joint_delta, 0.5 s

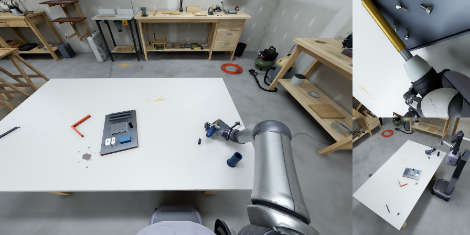R joints 94 26 0 67 -89 67 -140, 596 -200 831, 67 68 29, 5 35 -93, 0, tips 14 55 98, 17 60 105, 4 33 102, -11 46 101. Torso joints 763. Base. Head 0 50. Camera 129 -2 1432, 65 0 -76, 0 -100 0

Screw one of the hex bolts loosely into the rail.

R467519531475522537492500t503517489i500495499m501493495r500501500 B500500500
